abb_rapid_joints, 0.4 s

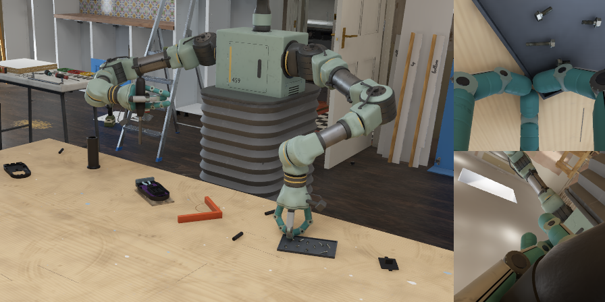R joints 58 59 -68 104 -36 75 -24, 393 -128 291, -26 97 0, -97 -26 0, 26, tips 0 27 135, 13 12 155, -16 9 156. L joints 72 62 -97 93 -124 80 33, 463 408 2, 1 1 -100, 93 36 1, 4, tips 0 13 132, 5 -4 132, -10 -5 132. Torso joints 350. Base. Camera 1780 1125 689, -78 -56 -29, -59 81 3
T_ROB_R: MoveAbsJ [57.7,59.5,-67.8,103.6,-36.4,75.1,-23.9], vmax, fine, tool0;
T_ROB_R: g_MoveTo 25.9;
T_ROB_R: Set_thumb [0.0,27.0,134.6];
T_ROB_R: Set_index [12.6,12.2,155.3];
T_ROB_R: Set_middle [-16.1,8.7,156.0];
T_ROB_L: MoveAbsJ [71.9,61.7,-96.7,93.2,-123.9,80.1,32.8], vmax, fine, tool0;
T_ROB_L: g_MoveTo 4.0;
T_ROB_L: Set_thumb [0.0,12.6,132.3];
T_ROB_L: Set_index [5.3,-3.6,132.5];
T_ROB_L: Set_middle [-9.6,-5.4,131.8];
Set_torso [350.4];
Set_base [0.0,0.0,0.0];

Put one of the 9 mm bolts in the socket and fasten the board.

T_ROB_R: MoveAbsJ [58.0,59.6,-67.8,103.8,-36.7,75.0,-23.6], vmax, fine, tool0;
T_ROB_R: g_MoveTo 26.7;
T_ROB_R: Set_thumb [1.0,34.8,127.9];
T_ROB_R: Set_index [12.8,8.4,155.5];
T_ROB_R: Set_middle [-14.1,2.7,154.0];
T_ROB_L: MoveAbsJ [72.1,61.7,-96.7,93.1,-123.8,80.2,32.7], vmax, fine, tool0;
T_ROB_L: g_MoveTo 0.0;
T_ROB_L: Set_thumb [0.0,7.5,130.0];
T_ROB_L: Set_index [0.6,-0.1,128.0];
T_ROB_L: Set_middle [-3.1,-1.8,128.6];
Set_base [0.0,0.1,0.0];
